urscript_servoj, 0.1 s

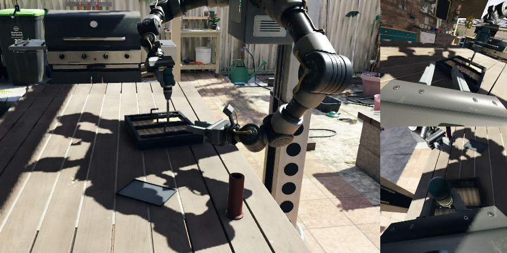R joints 75 22 -102 102 -36 14 -127, 396 38 210, -33 69 -64, 91 42 -1, 36. L joints -22 60 -55 103 45 31 -140, 312 323 131, 81 -58 -2, -58 -81 1, 40. Torso joints 838. Base. Camera 407 1458 543, -7 -94 -34, -100 7 2
servoj([1.3094, 0.3922, -1.7735, 1.7826, -0.6286, 0.2518, -2.2159]) # right
rq_move(171) # right
servoj([-0.3769, 1.0512, -0.9676, 1.8018, 0.7848, 0.5459, -2.4478]) # left
rq_move(161) # left
set_torso([0.838])
set_base([0.000, 0.000, 0.0000])

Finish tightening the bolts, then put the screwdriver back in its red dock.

servoj([1.3252, 0.3754, -1.7811, 1.7572, -0.6434, 0.2977, -2.2427]) # right
rq_move(194) # right
servoj([-0.3767, 1.0515, -0.9672, 1.8013, 0.7848, 0.5463, -2.4467]) # left
